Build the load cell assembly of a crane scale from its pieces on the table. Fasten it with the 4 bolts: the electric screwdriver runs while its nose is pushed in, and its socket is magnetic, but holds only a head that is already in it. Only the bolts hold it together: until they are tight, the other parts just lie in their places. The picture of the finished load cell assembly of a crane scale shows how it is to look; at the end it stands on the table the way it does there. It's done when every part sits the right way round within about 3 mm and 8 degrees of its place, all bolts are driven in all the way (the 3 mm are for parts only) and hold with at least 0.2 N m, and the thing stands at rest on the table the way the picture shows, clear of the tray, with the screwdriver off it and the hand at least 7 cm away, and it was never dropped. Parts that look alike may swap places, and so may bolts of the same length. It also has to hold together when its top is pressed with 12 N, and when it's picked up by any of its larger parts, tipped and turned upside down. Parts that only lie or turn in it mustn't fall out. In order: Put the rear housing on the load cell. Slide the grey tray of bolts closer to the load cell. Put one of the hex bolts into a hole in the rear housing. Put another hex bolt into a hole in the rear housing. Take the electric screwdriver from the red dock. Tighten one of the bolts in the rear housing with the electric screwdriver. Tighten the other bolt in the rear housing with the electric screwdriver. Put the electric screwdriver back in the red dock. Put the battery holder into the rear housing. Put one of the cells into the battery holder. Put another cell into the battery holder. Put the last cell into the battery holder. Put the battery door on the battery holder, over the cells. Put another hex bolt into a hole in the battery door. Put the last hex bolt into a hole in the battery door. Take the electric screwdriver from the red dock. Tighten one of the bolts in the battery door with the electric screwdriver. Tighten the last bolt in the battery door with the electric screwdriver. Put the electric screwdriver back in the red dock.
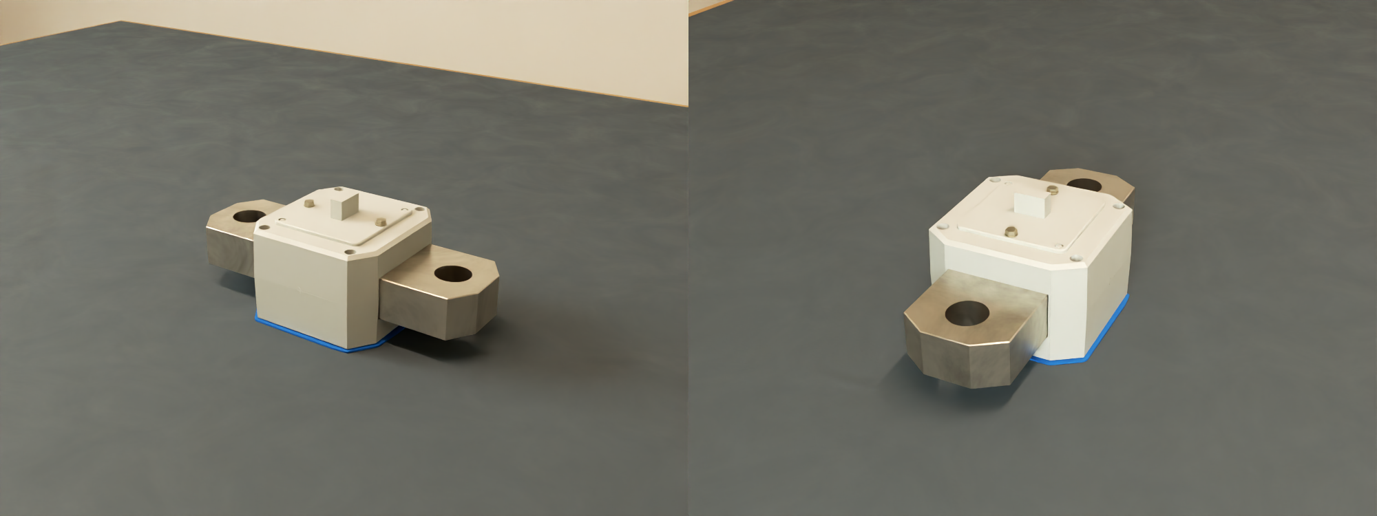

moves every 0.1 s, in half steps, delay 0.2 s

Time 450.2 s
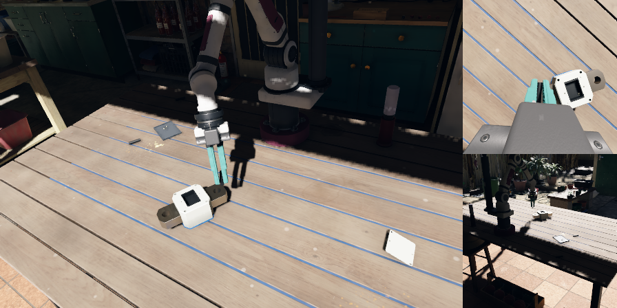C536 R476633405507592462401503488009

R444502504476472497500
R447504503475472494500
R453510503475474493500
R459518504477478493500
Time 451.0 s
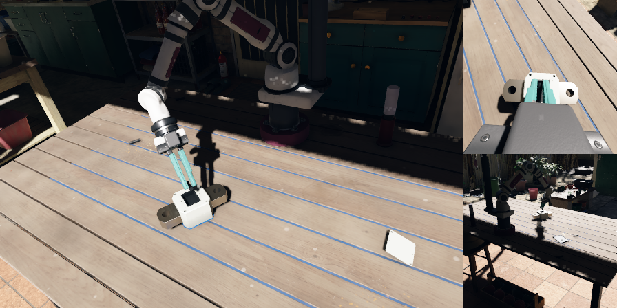C536 R457638406531575442411502454009

hold
R500500500
hold
hold
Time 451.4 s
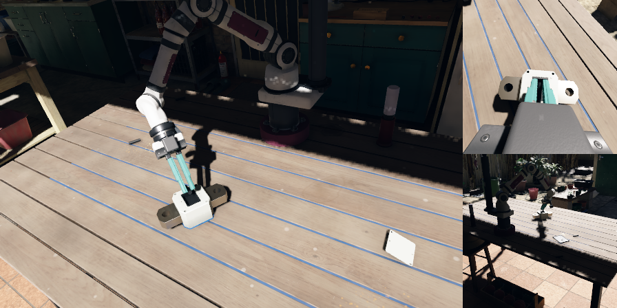C536 R456639406531575442411502454009

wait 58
R505502491
R508504479499498502500
R509506478
R507510483499500502500
R505512491
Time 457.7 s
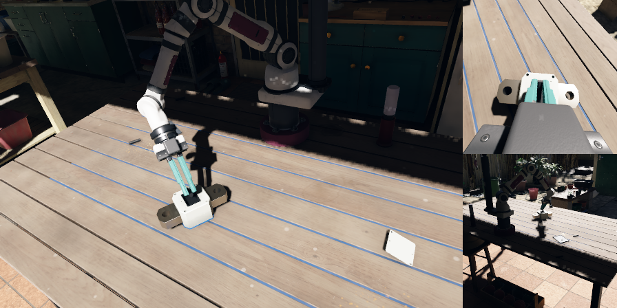C536 R457640403532575442412501453009

R501512496
R498510499
R497508503
R499508504
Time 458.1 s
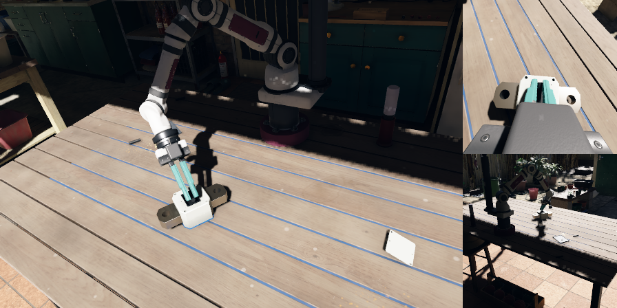C536 R458643402531575442411501454009

R499508502
hold
hold
hold
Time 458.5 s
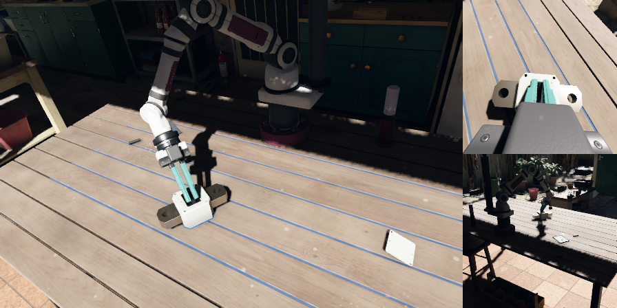C536 R458644403531575442411501454009

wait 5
R500502500500500500515
R500502500500500500505
hold
hold
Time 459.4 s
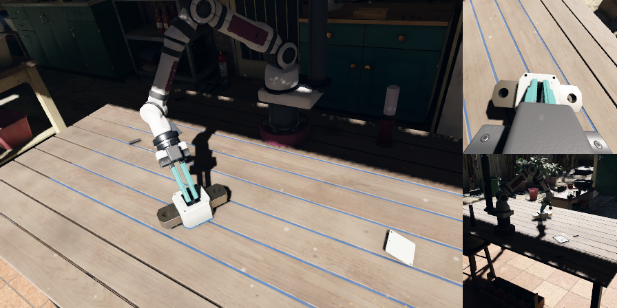C536 R458644403531575442411501454009

hold
hold
hold
hold
R499496502500500500505
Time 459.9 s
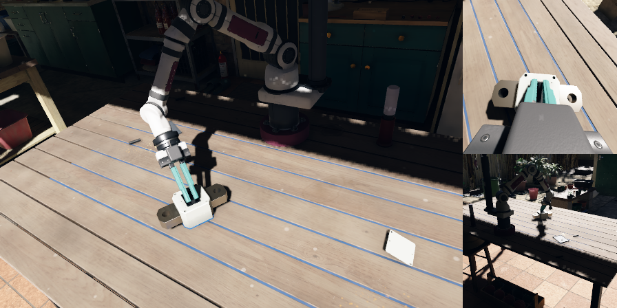C536 R458644403531575442411501454014

R497486503
R494476505
R494480505
hold
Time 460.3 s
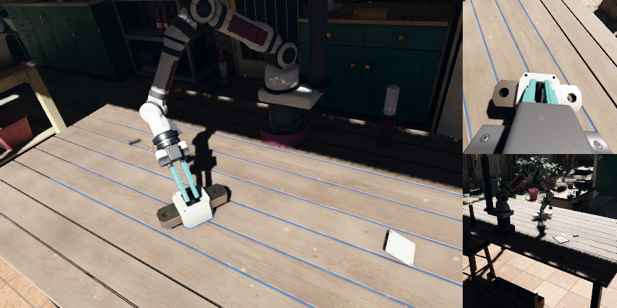C536 R457642403531575442411501454019

hold
hold
hold
hold
hold
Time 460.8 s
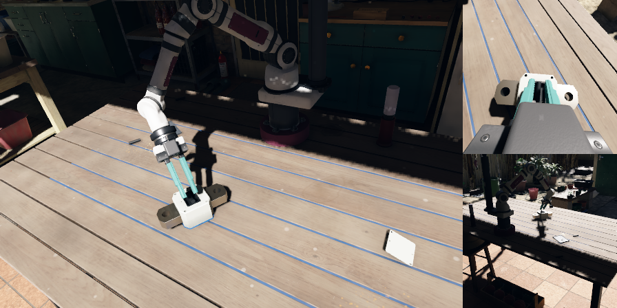C536 R457640404531575442411501454019

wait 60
R500500500500500500492
R501506498
R502514499
R502516501500500500495
R499512502
R499510502500500500497
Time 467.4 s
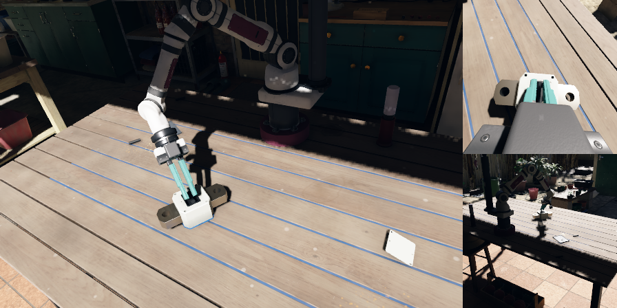C536 R457643403531575442411501453003

R499512502
R499516502
R499520504
hold
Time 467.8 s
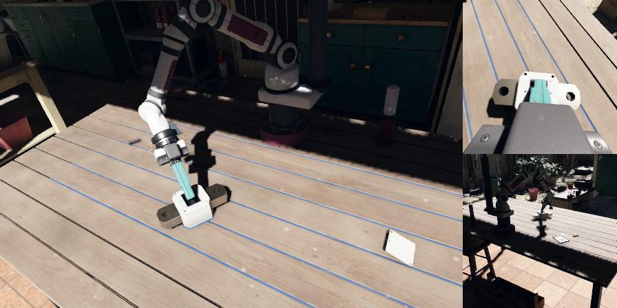C536 R457643403531574441411500454000

hold
hold
hold
hold
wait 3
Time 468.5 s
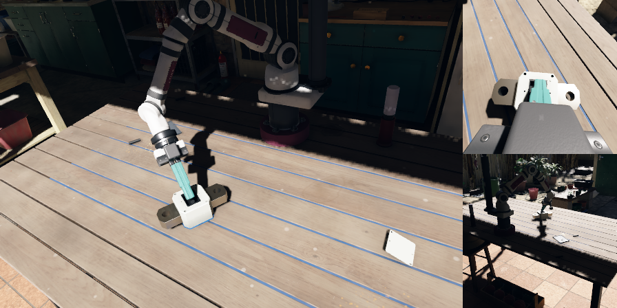C536 R456643403532573440411501454000

R503518503
R504508501
R506496500506500502530
R505482497
R502472499
R500478500
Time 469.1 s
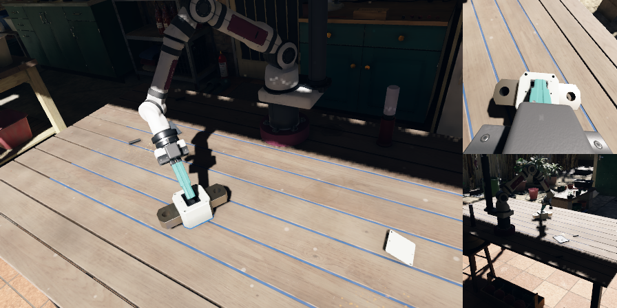C536 R457641403531575442411501454005

hold
hold
hold
hold
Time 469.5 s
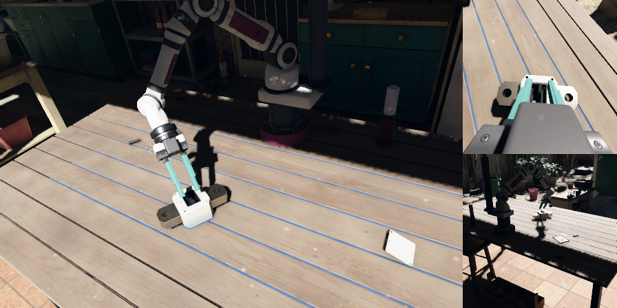C536 R457639403531575442411501454030

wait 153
R500500500500500500495
R502500499503500503500
R504502495511500505492
R505506491520498510492
R506508487526498512500
R507508485529500515493
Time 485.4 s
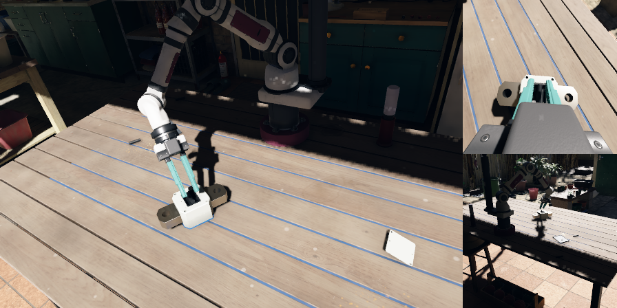C536 R458639402528581448412501453017

R507506485529500515500
R503504489523500513496
R500504492518500510500
R501508496513500506497
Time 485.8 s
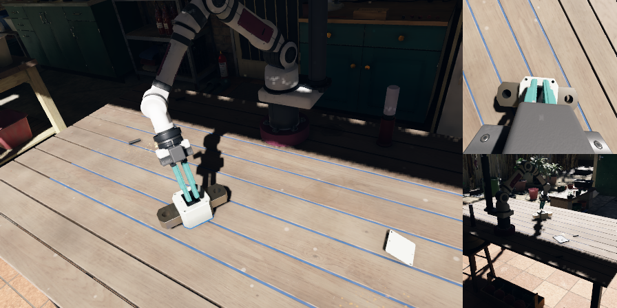C536 R459641400520592465412501453002

R500514500
R499516502
R499514502
R500510500
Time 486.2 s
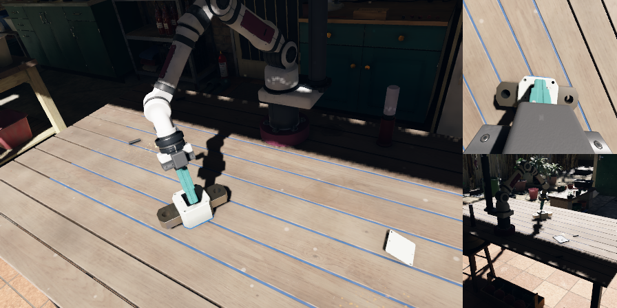C536 R459643399517594470412502453000

hold
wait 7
R499500502
R499500504
R499500504
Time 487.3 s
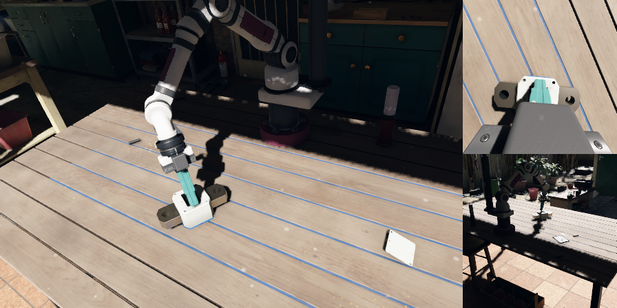C536 R459644400517594470412502453000

R499500504
R499500504
R497500503
hold
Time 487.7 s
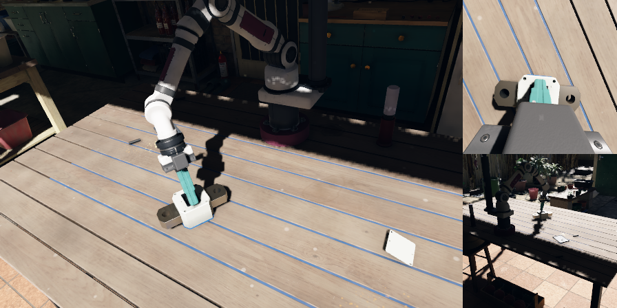C536 R459644400517594470412502453000

R499500504
hold
R500500500
hold
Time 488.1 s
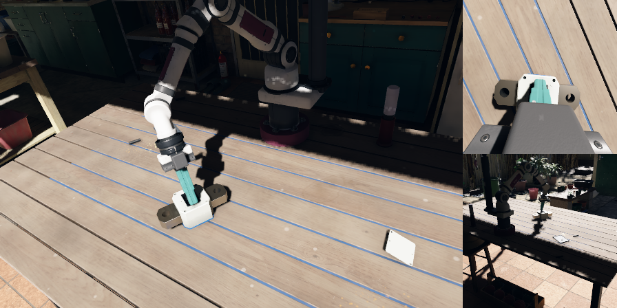C536 R458644401517594470412502453000

hold
hold
hold
hold
hold
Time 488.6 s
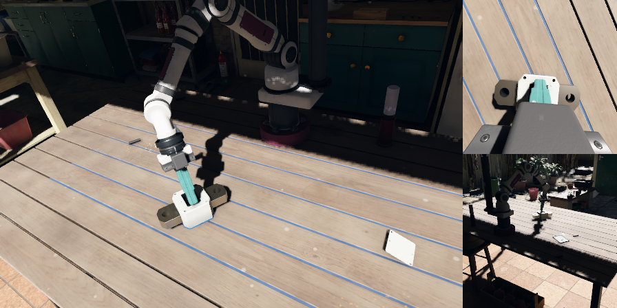C536 R458644401517594470412502453000

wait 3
R499496502500500500514
R499486504500500500512
R499478504500500500530
R497474503
R498476501
hold
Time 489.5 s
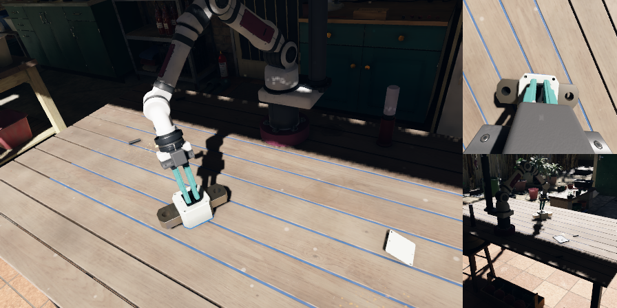C536 R458641401517594470412502453023

R500496500
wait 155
R500502500500500500492
R499510502
R499518504
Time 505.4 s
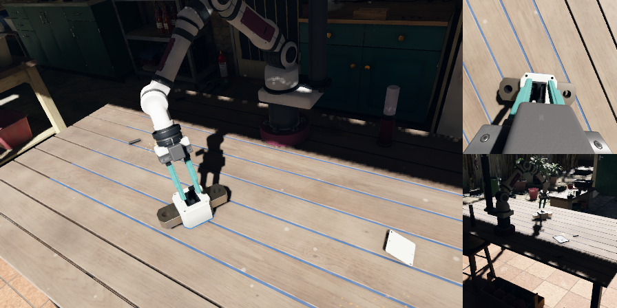C536 R458639401517594470412502453030

R499518504500500500492
R499516504
R499512504500500500494
R499510504
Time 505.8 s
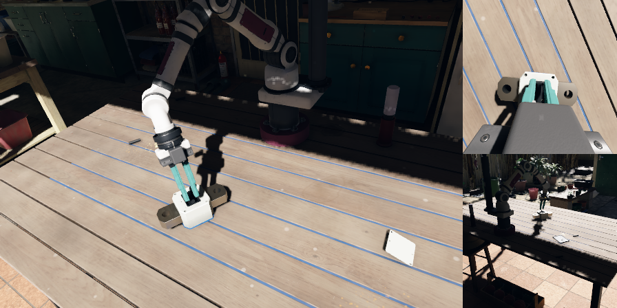C536 R458642402518594470412502453014

R499508504499500502497
R499508502
R499512502
R499514504
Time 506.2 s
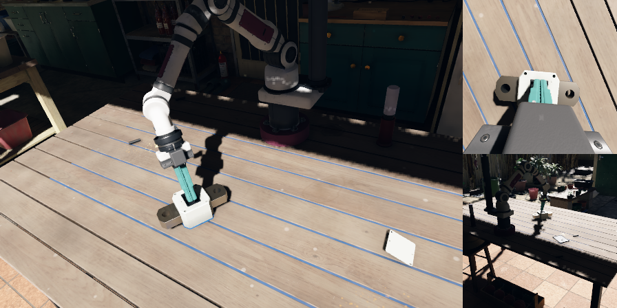C536 R457643403517594470412501453000

R496518505
R498520508
hold
R501520504
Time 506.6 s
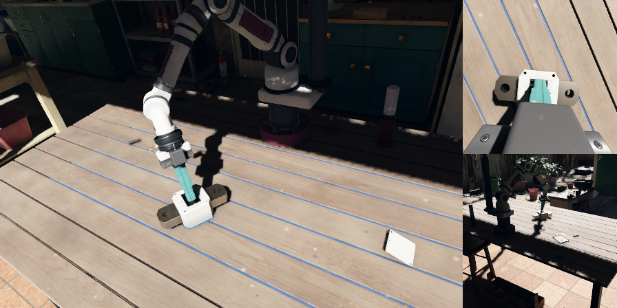C536 R457643403517594469412501453000

hold
hold
hold
hold
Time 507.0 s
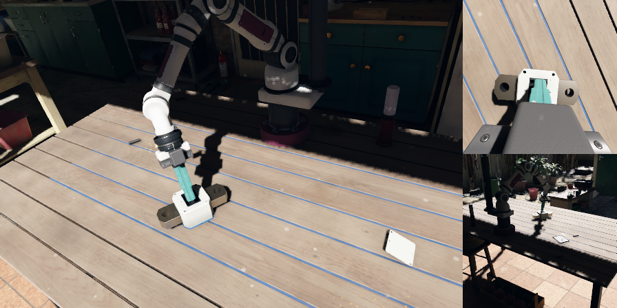C536 R457643403517594469412501453000

hold
hold
R501518504504500499506
R501508504
R501496502502500501530
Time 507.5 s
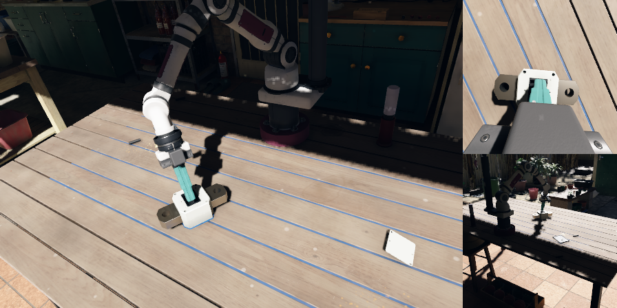C536 R456643403517594469411501453000

R500480500
R501470498
R500478500
R500490500
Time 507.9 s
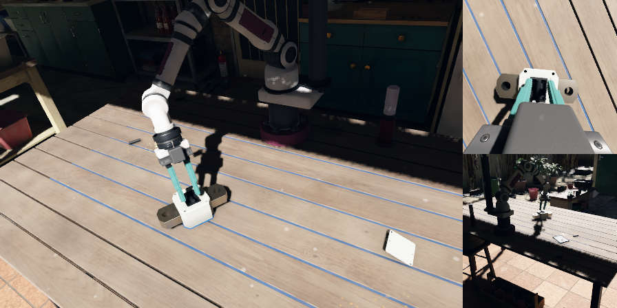C536 R457640403517594470411501454030

hold
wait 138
R500500500500500500492
R504504493
R511510483
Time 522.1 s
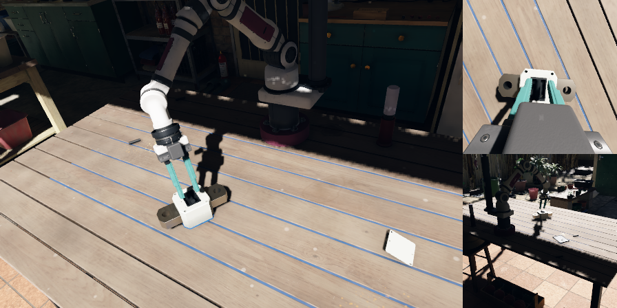C536 R457639403517594470411501453030

R513514479
R511516483500500500492
R507516490
R503514497500500500494
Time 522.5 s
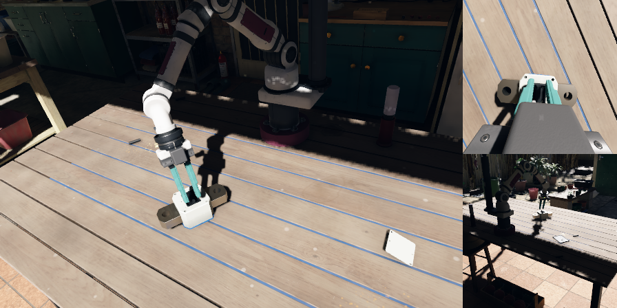C536 R459642400517594471412501453014

R500510500
R499508504500500500497
R499506504
R499502504
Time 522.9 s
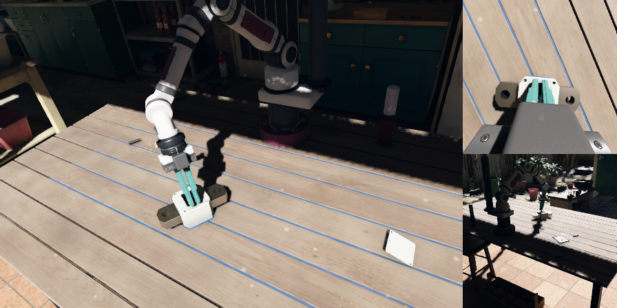C536 R459644400517594471412501453000

hold
R499498502
R499500504
R497500503
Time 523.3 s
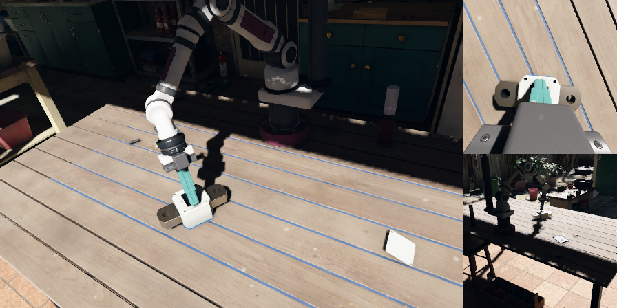C536 R459644400517594471412501453000

R497500503
R499500504
hold
hold
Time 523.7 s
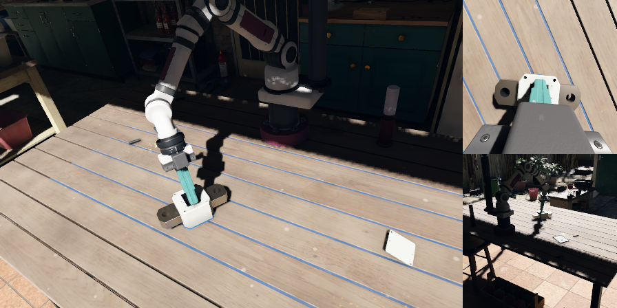C536 R459644401517594471412501453000

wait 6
R500498500500500500509
R501492498
R501484496500500500530
R501476498
R500474500
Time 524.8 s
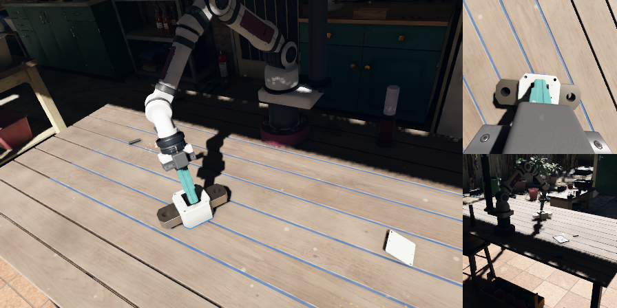C536 R459643401517594471411501453009

R499482502
hold
hold
hold
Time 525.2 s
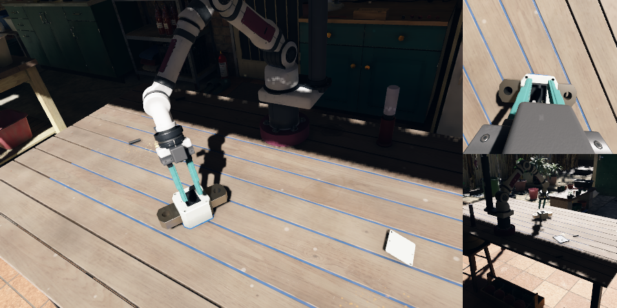C536 R459639401517594471412501453030

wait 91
R497500503500504500500
R491500508500514500500
R487498515500524500500
R484498520502532501500
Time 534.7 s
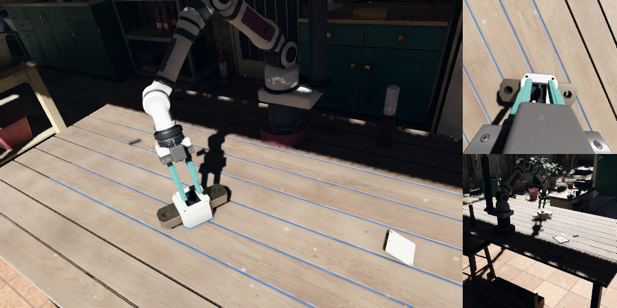C536 R458639402516594470410501457030

R480498523504536501504
R478496525504538501500
R477496527502538501500
R479498527502538501500
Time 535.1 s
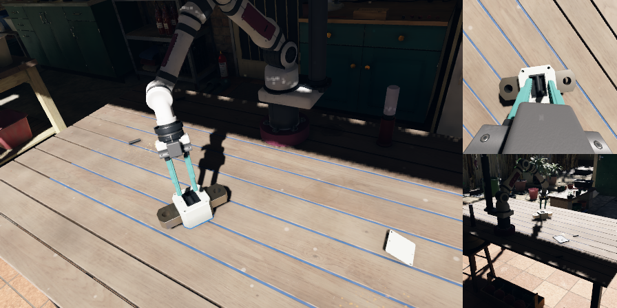C536 R454638406507595469402501481032

R479500527504540499500
R477498527504540499500
R477498527502538501500
R477498527502538501500
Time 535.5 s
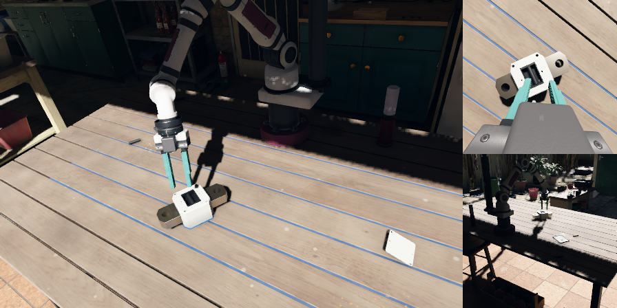C536 R450638412499595470400502510034

R479498527504538499503
R481496528504538499500
R481496528502538499500
R481498528502540499500
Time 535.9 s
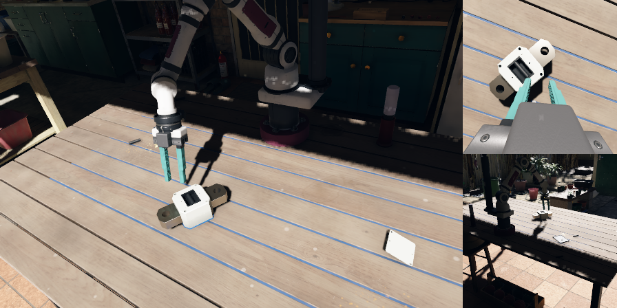C536 R445637417491596473407501537034

R481500528502540499497
R481500528502538499500
R479498527502538499500
R479498529504540499500
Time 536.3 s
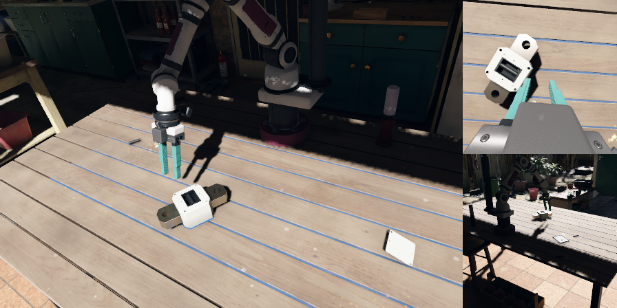C536 R441637423485596478421502562034

R478500531502540499500
R478500531502540499500
R480498532502540499500
R480498532502538499500
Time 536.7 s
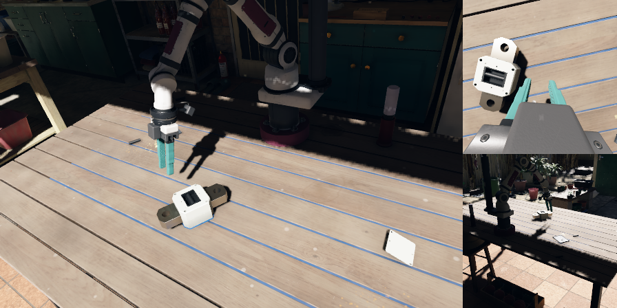C536 R437637429480597485442501581034

R478500531501538498504
R479502529501540498500
R481502528502540499500
R481502530502538499500
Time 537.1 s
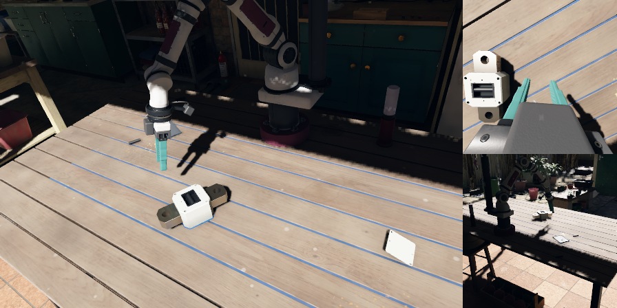C536 R432637435479597492467501595038

R483502530501538498500
R481502530501540498500
R480500532501540498503
R480500534501538498500
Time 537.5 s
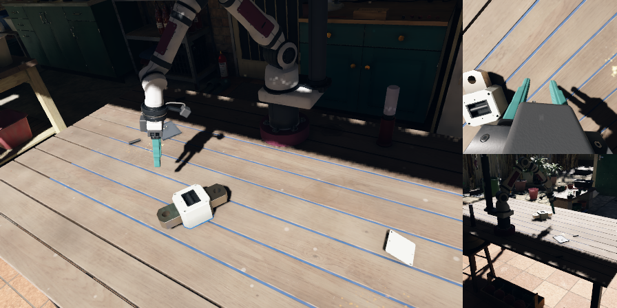C536 R428637441479598499495500600038

R480502534501538498500
R481502534501538498497
R484500533501540498500
R484502531501540498500
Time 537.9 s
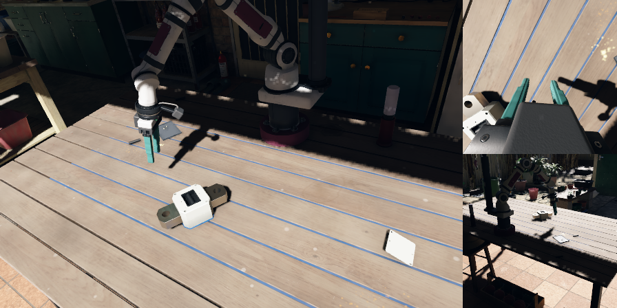C536 R424637449481598505524500597041

R483504530499538498500
R483502530499538498500
R482500532501540498500
R480502532500540500500
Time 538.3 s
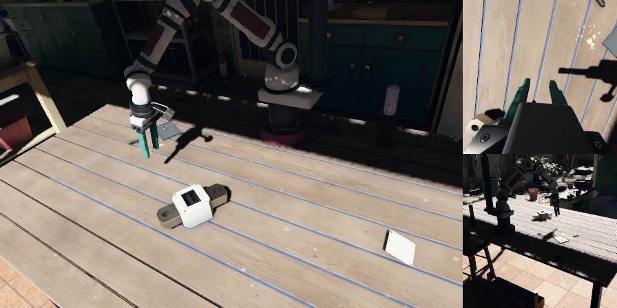C536 R420638455485598509550500587037

R478502531498538499505
R480502532498538499500
R480504532498538499500
R481504530498538499497
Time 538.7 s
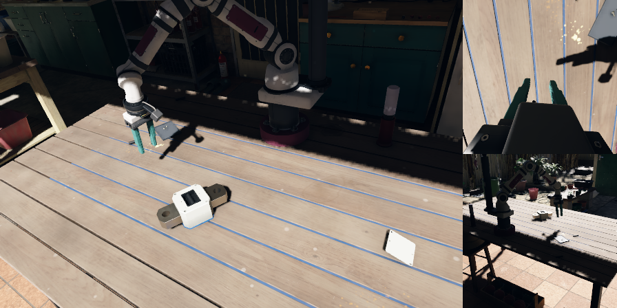C536 R416638462489599512573500569042

R480506532499538498500
R480506534500538500500
R480508534500538500500
R480506532498540499500
